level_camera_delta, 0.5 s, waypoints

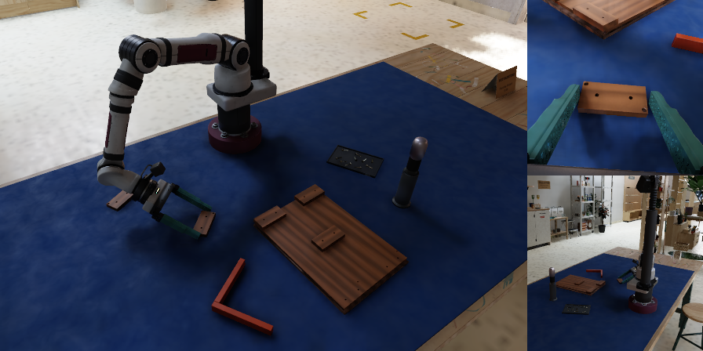R -151 725 674, 85 50 -18, -21 0 -98, 80. Camera 741, 0 65 76, 100 -1 0

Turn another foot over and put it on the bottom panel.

R500500500500500500485
